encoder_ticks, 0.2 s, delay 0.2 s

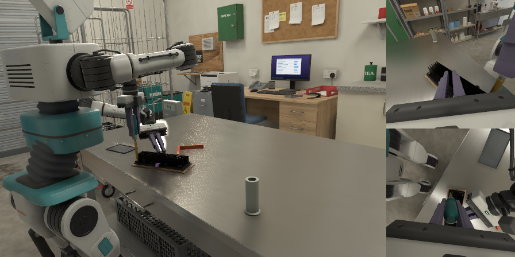R joints 96 18 -100 113 -88 81 -6, 346 -24 154, 0 0 -100, 98 18 0, 30. L joints 56 10 -78 58 -56 69 -95, 397 -122 67, -45 -77 -46, -86 51 0, 12. Torso joints 371. Base. Camera -490 -983 472, 77 59 -25, 59 -80 -6
3136,2258,913,3338,1045,2967,1982,30,2680,2167,1165,2708,1412,2831,972,12,371,0,0,2048

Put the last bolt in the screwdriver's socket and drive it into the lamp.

3136,2264,914,3342,1043,2965,1980,0,2680,2166,1161,2706,1406,2828,974,12,371,0,0,2048
